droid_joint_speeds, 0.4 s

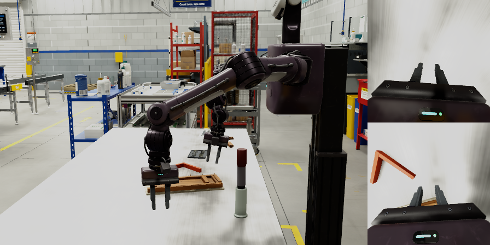R joints 79 39 -110 119 -65 -29 81, 367 -113 829, 17 4 -99, -98 10 -16, 31. L joints 98 54 -131 66 -59 18 -150, 520 483 856, 0 0 -100, 97 26 0, 31. Torso joints 758. Base. Camera 344 1623 1336, 9 -98 -19, -100 -9 -1

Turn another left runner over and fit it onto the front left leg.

[-0.03, 1.08, -0.21, 0.44, 0.62, -0.32, -0.45, 0.19, 0.00, 0.00, 0.00, -0.01, 0.00, 0.00, 0.00, 0.72, 0.000, 0.000, 0.000, 0.000]
